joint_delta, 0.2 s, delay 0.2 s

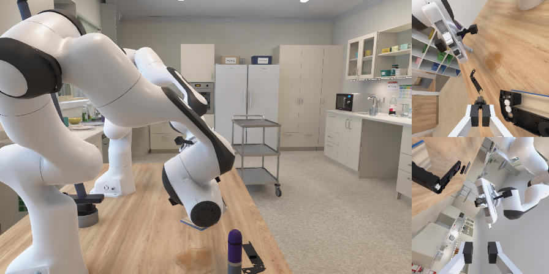R joints -88 32 78 149 65 67 92, 453 -217 245, 0 100 0, -50 0 86, 20. L joints -2 3 39 138 96 40 -5, 450 -27 242, 2 -85 -53, -62 40 -67, 4. Camera 425 -1118 524, 5 99 -16, 100 -5 0

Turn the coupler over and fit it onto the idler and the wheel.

L522507505488378422323499
